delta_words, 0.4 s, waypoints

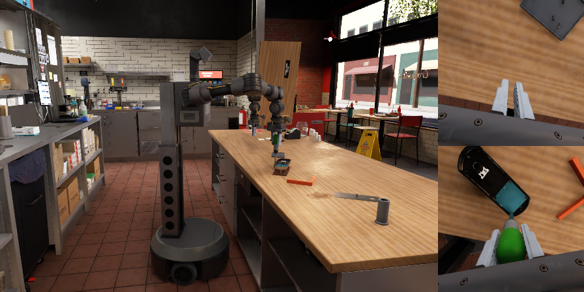R 334 327 1728, 2 100 2, 58 0 -81, 35. L 265 361 2260, 0 100 0, 18 0 -98, 11. Base. Camera 1272, 0 19 98, 100 0 0

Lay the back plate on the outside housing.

R right 2 up 26 away 7 close 35 L right 0 B500500500
